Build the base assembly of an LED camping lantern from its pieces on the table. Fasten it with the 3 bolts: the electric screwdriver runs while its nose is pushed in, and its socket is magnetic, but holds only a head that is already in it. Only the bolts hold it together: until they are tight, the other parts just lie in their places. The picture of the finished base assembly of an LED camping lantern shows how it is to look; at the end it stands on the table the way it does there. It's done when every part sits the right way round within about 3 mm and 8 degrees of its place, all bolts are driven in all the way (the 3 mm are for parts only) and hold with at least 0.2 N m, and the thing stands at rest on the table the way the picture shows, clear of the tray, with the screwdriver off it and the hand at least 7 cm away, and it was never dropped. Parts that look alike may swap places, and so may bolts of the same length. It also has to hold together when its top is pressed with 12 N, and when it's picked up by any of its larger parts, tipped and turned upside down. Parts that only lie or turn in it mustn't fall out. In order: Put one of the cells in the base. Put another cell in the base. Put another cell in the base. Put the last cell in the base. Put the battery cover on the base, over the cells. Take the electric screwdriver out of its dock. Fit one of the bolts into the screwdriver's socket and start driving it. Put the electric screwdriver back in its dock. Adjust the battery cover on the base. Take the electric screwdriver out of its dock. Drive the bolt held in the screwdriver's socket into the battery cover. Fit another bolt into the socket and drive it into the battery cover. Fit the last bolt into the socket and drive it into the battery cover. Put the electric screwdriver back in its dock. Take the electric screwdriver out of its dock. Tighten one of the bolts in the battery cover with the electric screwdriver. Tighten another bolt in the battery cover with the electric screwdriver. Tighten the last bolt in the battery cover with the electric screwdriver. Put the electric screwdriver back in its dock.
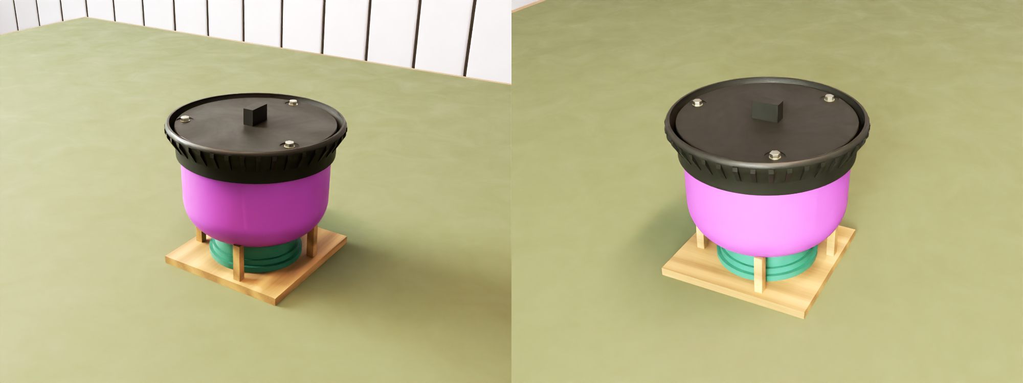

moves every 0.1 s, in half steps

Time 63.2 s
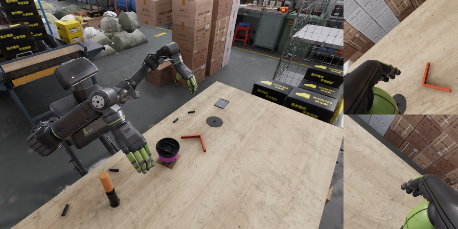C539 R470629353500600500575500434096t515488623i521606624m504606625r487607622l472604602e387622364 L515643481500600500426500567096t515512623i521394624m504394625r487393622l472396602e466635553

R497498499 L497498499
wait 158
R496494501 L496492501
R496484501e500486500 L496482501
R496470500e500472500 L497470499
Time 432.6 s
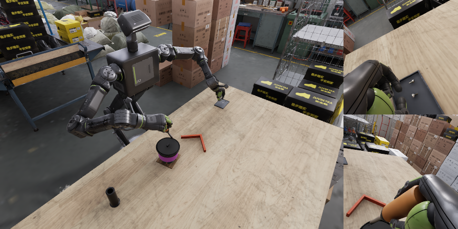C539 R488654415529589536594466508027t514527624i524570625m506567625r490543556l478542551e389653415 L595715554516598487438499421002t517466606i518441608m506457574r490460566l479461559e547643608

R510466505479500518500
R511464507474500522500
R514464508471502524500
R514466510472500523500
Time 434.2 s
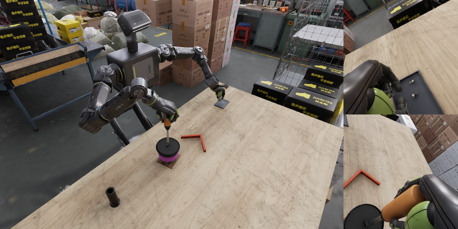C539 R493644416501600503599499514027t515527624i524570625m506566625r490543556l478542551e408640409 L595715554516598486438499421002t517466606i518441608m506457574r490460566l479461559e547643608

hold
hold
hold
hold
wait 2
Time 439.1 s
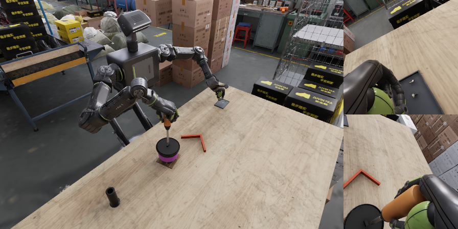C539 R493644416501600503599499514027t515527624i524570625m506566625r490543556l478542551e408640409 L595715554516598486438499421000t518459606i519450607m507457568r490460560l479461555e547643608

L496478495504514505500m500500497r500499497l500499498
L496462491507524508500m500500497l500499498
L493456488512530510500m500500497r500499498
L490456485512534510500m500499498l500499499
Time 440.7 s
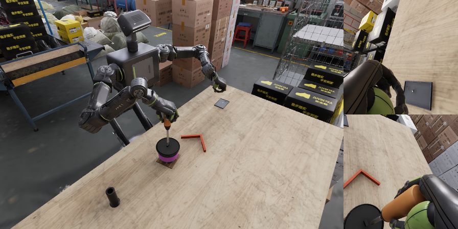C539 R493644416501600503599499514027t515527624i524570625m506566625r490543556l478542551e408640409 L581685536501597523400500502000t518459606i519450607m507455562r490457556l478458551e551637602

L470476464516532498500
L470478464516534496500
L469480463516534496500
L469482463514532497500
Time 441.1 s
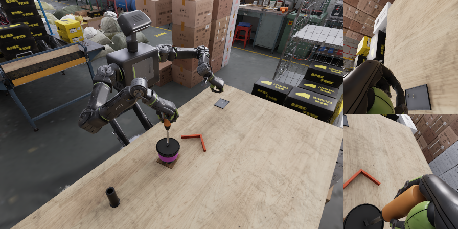C539 R493644416501600503599499514027t515527624i524570625m506566625r490543556l478542551e408640409 L576681529509594533403501524000t518459606i519450607m507455562r490457556l478458551e554636595

L469486463515532494500
L467488463514534493500
Rm500493497 L466488461514534493500
L464490462514534493500
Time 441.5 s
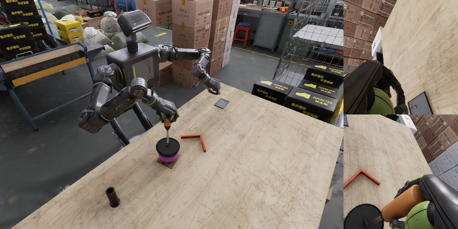C539 R493644416501600503599499514027t515527624i524570625m506566625r490543556l478542551e408640409 L569678520524588540414501550000t518459606i519450607m507455562r490457556l478458551e557637587

L467490463512532491500
L470492464511532489500
L470496466511534489500e507494467
Re500496500 L468496465511534489500
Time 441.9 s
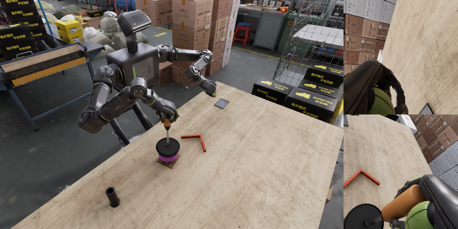C539 R493644416501600503599499514027t515527624i524570625m507566624r490543556l478542551e408640409 L563676512541582540429501570000t518459606i519450607m507455562r490457556l478458551e558637580

L464496467510534488500e504500464
Re498494501 L463496465510534486500
L464504467510532488500
L468498465506532487500
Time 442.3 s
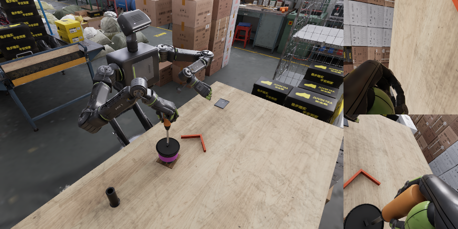C539 R493644416501600503599498514027t515527624i524570625m507566624r490543556l478542551e407639409 L556675504558574534449501586000t518459606i519450607m507455562r490457556l478458551e559636572

R499498503 L468506467506534487500
L468502467505534485500
L468502467504534483500
L468502467504534483500
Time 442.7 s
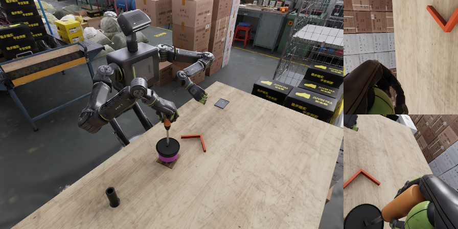C539 R493644416501600503599499514027t515527624i524570625m507566624r490543556l478542551e407639409 L550676495573566520472501596000t518459606i519450607m507455562r490457556l478458551e559637566

L470500466503534484500
L471500468501534485500
L471502468501534485500
L471504468501534485500
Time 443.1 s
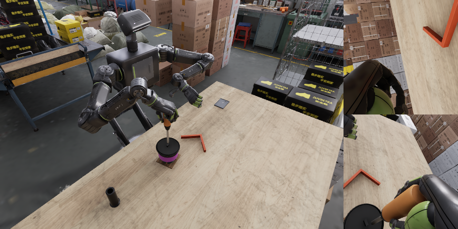C539 R493644416501600503599499514027t515527624i524570625m507566624r490543556l478542551e407639409 L544677487583556501498501600000t518459606i519450607m507455562r490457556l478458551e558638563

L469504469498532484500
R503494507500498500500 L469504469496532484500
R512490521500490500500 L469506469496534484500e500498494
R525486538502480499500 L469506469496534484500
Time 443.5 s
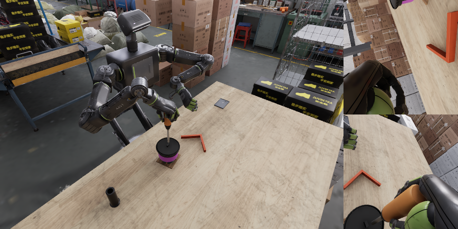C539 R494643417501600503599498517027t515527624i524570625m507566624r490543556l478542551e409639409 L538678479587545479522502597000t518459606i519450607m507455562r490457556l478458551e558639561

R537482552503472501500 L469504469494534485500
R543480563503468501500 L471506468494534485500
R545480569501466502500 L474508469493534486500
R544482567501464502500 L474510469493534486500
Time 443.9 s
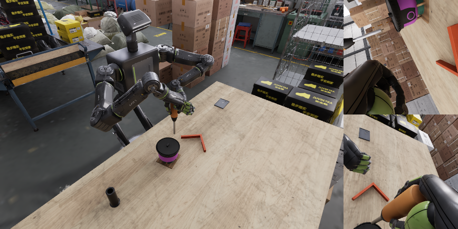C539 R503640429499600505592499539027t515527624i524570625m507566624r490543556l478542551e423638411 L531679470583534456546502589000t518459606i519450607m507455562r490457556l478458551e558640560

R545482569502464499500 L474512471491534486500e500502504
R544484567502466499500 L476514471489534487500
R542484566503466501500 L475514469489534489500
R542484566503464501500 L476516471489534489500
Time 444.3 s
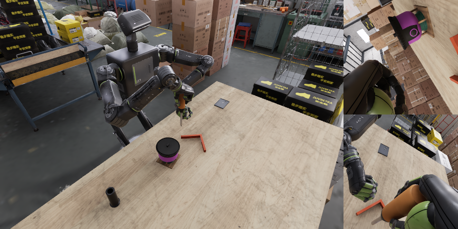C539 R512638444497600506578499562027t515527624i524570625m507566624r490543556l478542551e438635415 L526682463572523434567502574000t518459606i519450607m507455562r490457556l478458551e558641561

R542486567501466502500 L479516474490530491500
R539492564501468502500 L482518481491524493500
R530498551500474500500 L490510491494514496500
R519502533500482500500
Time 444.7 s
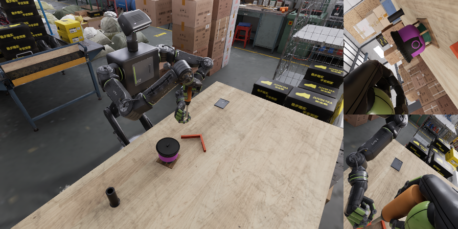C539 R521637456494600505562500579027t515527624i524570625m507566624r490543556l478542551e452632423 L522685458561514422579502562000t518459606i519450607m507455562r490457556l478458551e557645562

R508500516
hold
hold
hold
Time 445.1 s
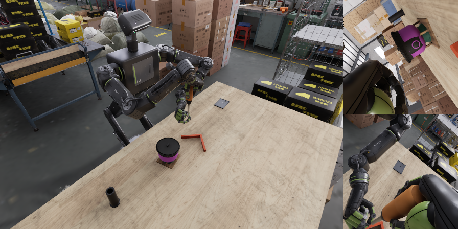C539 R523637458494600505559500581027t515527624i524570625m507566624r490543556l478542551e454632424 L522685458560514422579502561000t518459606i519450607m507455562r490457556l478458551e557645562

hold
Rt502521494
hold
hold
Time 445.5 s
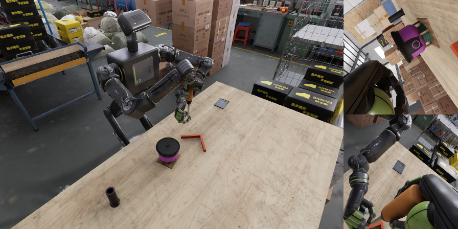C539 R523637458494600505559500581027t515527624i524570625m507566624r490543556l478542551e454632424 L522685458561514422579502561000t518459606i519450607m507455562r490457556l478458551e557645562

hold
hold
hold
Rm500493498
Lt502488493i503511493m500500501
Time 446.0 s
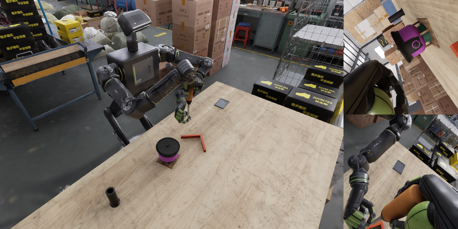C539 R523637458494600505559500581027t515527624i524570625m507566624r490543556l478542551e454632424 L522685458561514422579502561000t518459606i519450607m507455562r490457556l478458551e557645562

Lt501494496i501504496m500501504r500501502l501502502
Lt500502499i499495499m500503506r500501505l501502506
Lt500506501i499491501m499501509r500502509
Lt500506501r500502507l500501504
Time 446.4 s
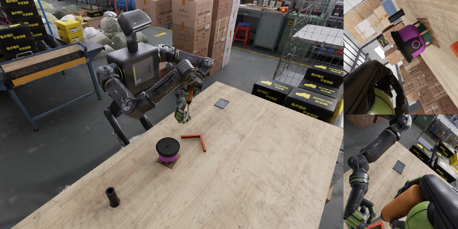C539 R522637458494600505559500581027t515527624i525571625m507567625r490543556l478542551e454632424 L522685458561514422579502561000t518461605i519445607m507457569r490458561l479460555e557645562

Lt500505501m500499505
Lr500500502l500500502
Lm500500502r500500501
hold
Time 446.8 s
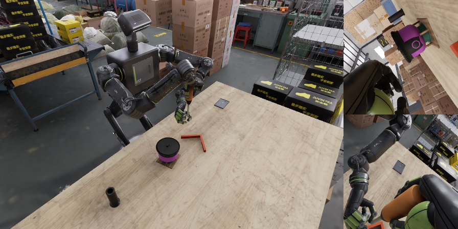C539 R523637458494600505559500581027t515527624i525571625m507567625r490543556l478542551e454632424 L522685458561514422579502561002t518466606i518441608m506456574r490460566l478460558e557645562

Rt503520494 Ll500500501
hold
hold
hold
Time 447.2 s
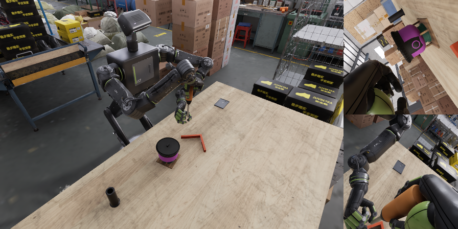C539 R523637458494600505559500581027t515527624i525571625m507566625r490543556l478542551e454632424 L522685458561514422579502561002t517466606i518441608m506457574r490460566l478460559e557645562

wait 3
R496498501
R496502501
R496504501
R499504503
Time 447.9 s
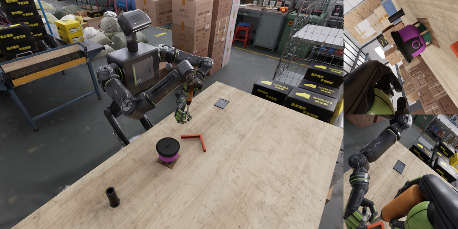C539 R522638458494600505559500581027t515527624i525571625m507566625r490543556l478542551e454633424 L522685458561514422579502561002t517466606i518441608m506457574r490460566l478460559e557645562

R499504503
R498506505
R497506503
R497506503
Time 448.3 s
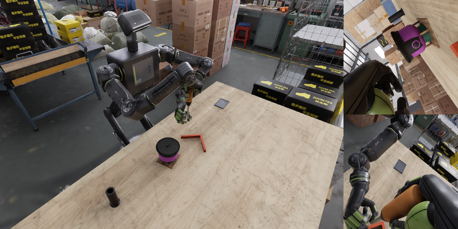C539 R523641459494600505559500581027t515527624i525571625m507566625r490543556l478542551e453634424 L522685458561514422579502561002t517466606i518441608m506457574r490460566l478460559e557645562

R496506501
R496506501
R498502501t502521494
hold
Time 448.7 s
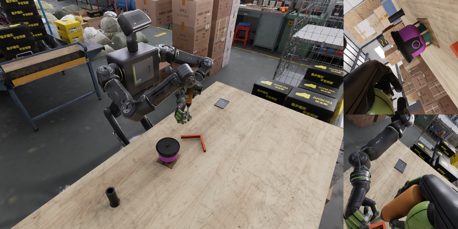C539 R522642459494600505559500581027t515527624i525571625m507566625r490543556l478542551e453636424 L522685458561514422579502561002t517466606i518441608m506457574r490460566l478460559e557645562

hold
hold
hold
hold
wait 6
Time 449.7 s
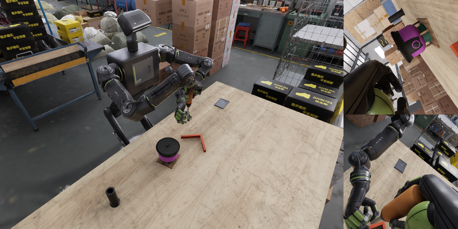C539 R523642459494600505559500581027t515527624i525571625m507566625r490543556l478542551e453636424 L522685458561514422579502561002t517466606i518441608m506457574r490460566l478460559e557645562

R498498501
R498502501
R497504499
R497504499
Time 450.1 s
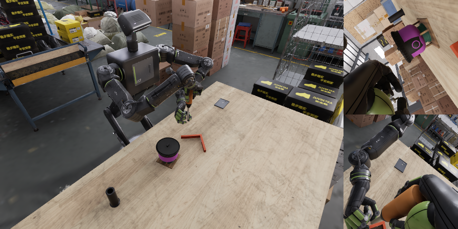C539 R523644459494600505559500581027t515527624i525571625m507566625r490543556l478542551e453636424 L522685458561514422579502561002t517466606i518441608m506457574r490460566l478460559e557645562

R499504498
R499504498
hold
hold
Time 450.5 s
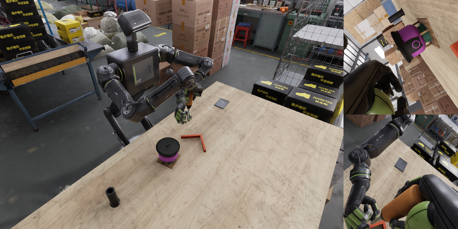C539 R523645458494600505559500581027t515527624i525571625m507566625r490543556l478542551e452637424 L522685458561514422579502561002t517466606i518441608m506457574r490460566l478460559e557645562

hold
Rt501521494
hold
hold
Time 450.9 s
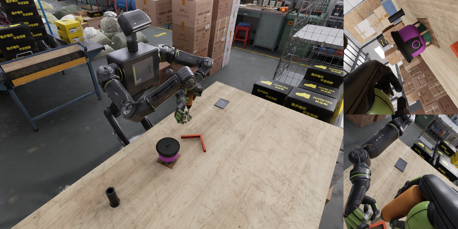C539 R523645458494600505559500581027t514527624i525571625m507567625r490543556l478542551e452637424 L522685458561514422579502561002t517466606i518441608m506457574r490460566l478460559e557645562

hold
Rt503521493
hold
hold
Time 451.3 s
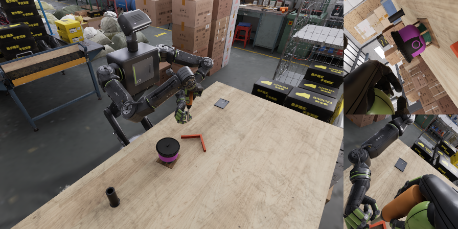C539 R523645458494600505559500581027t515527624i525571625m507567625r490543556l478542551e452637424 L522685458561514422579502561002t517466606i518441608m506457574r490460566l478460559e557645562

hold
hold
R496498501
R497500503
hold
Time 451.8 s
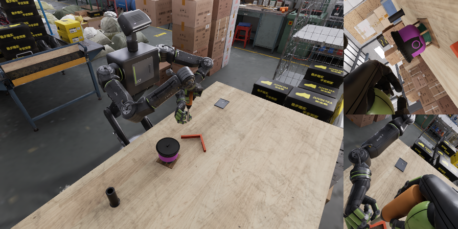C539 R523645459494600505559500581027t515527624i525571625m507567625r490543556l478542551e452638424 L522685458561514422579502561002t517466606i518441608m506457574r490460566l478460559e557645562

hold
R496496501
hold
hold
hold
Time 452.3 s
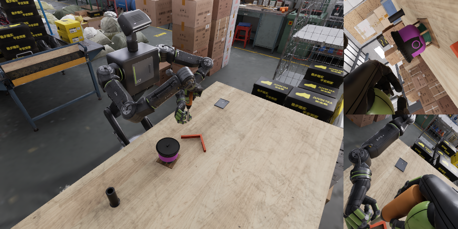C539 R523646459494600505559500581027t515527624i525571625m507567625r490543556l478542551e452638424 L522685458561514422579502561002t517466606i518441608m506457574r490460566l478460559e557645562

hold
hold
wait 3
Lt500495500i500505500
hold
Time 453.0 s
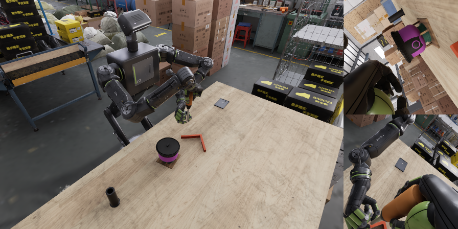C539 R523646459494600505559500581027t515527624i525571625m507567625r490543556l478542551e452638424 L522685458561514422579502561000t518464606i518443608m506457574r490460566l478460559e557645562

Li501506500
Rt503520494 Li501505499
Lt500501499i500503498
Lt501495496i502507495m500500497r500500498l501500499
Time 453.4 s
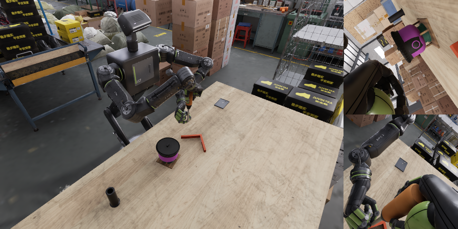C539 R523646459494600505559500581027t515527624i525571625m507567625r490543556l478542551e452638424 L522685458561514422579502561000t518462606i519448607m506457574r490460566l478460559e557645562

L496496501t502487491i503513491r500500497l501500497
Ri497487497 Lt502485491i503514491m500500497
Rm499493497 L498498501m500500497r500500497
Lt502486492m500500497r500500497l500500498
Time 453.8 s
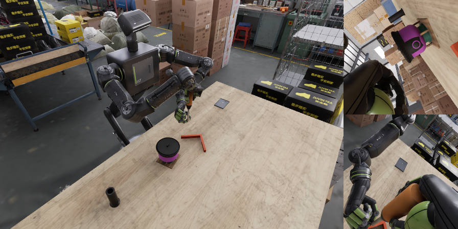C539 R523646459494600505559500581027t516527624i523571626m506566625r490543556l478542551e452638424 L522685458561514422579502561000t517460605i520450606m506456570r490460562l479460556e557645562

L498498501t502485492m500500497l500500498
Rt501520494 Lt502485491i503513491m500500497r500500497l500499498
Lm500500497r500499497l500499498
Lt503485491m500500497l500499498
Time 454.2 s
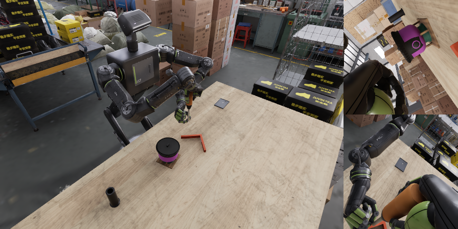C539 R523646459494600505559500581027t515527624i523571626m506566625r490543556l478542551e452638424 L522685458561514422579502561000t517460605i520450607m506456567r490460559l479460554e557645562

Lm500500497r500499498l500499498
Lr500499498l500499498
Lm500499498
Rt501520494 Lr500499499
Lm500499499r500499499
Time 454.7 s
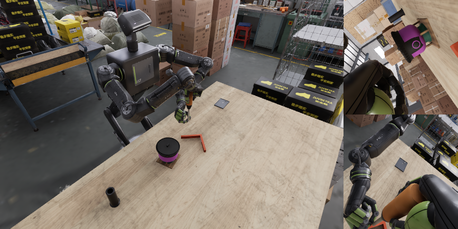C539 R523646459494600505559500581027t515527624i523571626m506566625r490543556l478542551e452638424 L522685458561514422579502561000t517460606i519450607m506455563r490458557l478458551e557645562

Ri499487497
Rt501520494 Lr499499499
hold
hold
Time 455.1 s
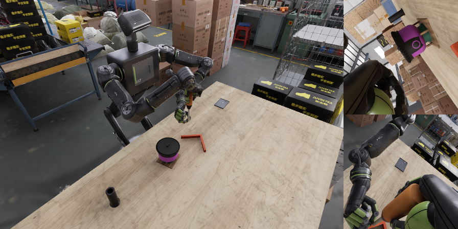C539 R523646459494600505559500581027t514527624i524571626m506567625r490543556l478542551e452638424 L522685458561514422579502561000t517460606i519450607m506455563r490457556l478458551e557645562

hold
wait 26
Rm501493498
Lt502488493i502510493m500500501r500500501l500500501
Lt501496497i500501498m500502504r500501504
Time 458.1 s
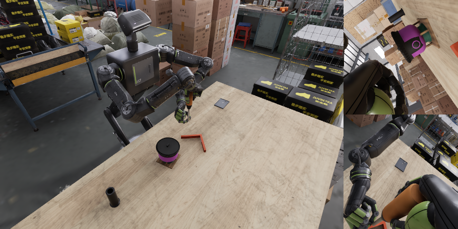C539 R523646459494600505559500581027t514527624i524571626m506567625r490543556l478542551e452638424 L522685458561514422579502561000t517460606i520450607m506455563r489457556l478458551e557645562

Rt503520494 Lt500505501i499492501m500501509r501502508l501503505
Lt500507502i498490501m500501506r500501505l501502505
Lt500507502
Lt500504500m500500502r500500502l500500502
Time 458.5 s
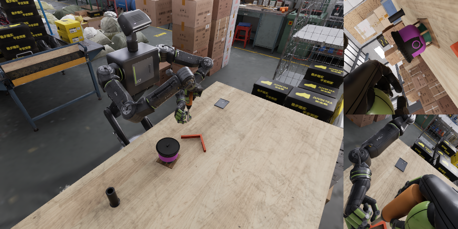C539 R523646459494600505559500581027t514527624i524571626m507567625r490543556l478542551e452638424 L522685458561514422579502561000t517464607i518442608m506457570r490459562l479461556e557645562

Ll500500502
Lm500500502r500500502
Lm500500502r500500502l500500502
Lm500500502
